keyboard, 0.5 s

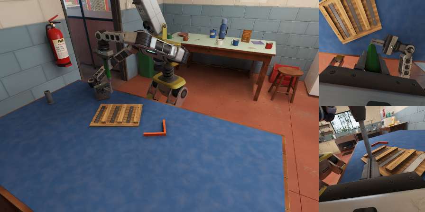R -362 640 1173, 81 5 -58, -58 0 -81, 2. L -355 452 1168, 0 100 0, -82 0 57, 28. Base. Camera 734, 0 55 84, 100 1 0

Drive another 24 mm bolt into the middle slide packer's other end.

R> x2 L> s2 x28
